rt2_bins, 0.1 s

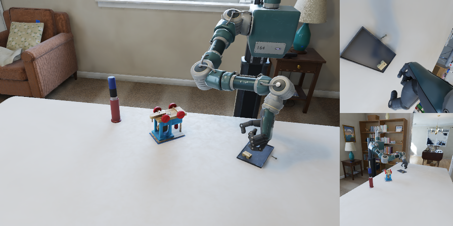R 584 -107 89, -1 -80 -61, 68 44 -59, 24, tips 17 20 107, 17 74 108, 6 44 74, -10 40 66, -21 39 60. Base. Camera 1399 -257 662, -85 -12 -51, -15 99 1

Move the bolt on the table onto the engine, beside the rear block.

0 127 134 127 137 129 143 231 128 130 128 129 125 128 128 128 128 128 128 128 128 128 128 128 128 128
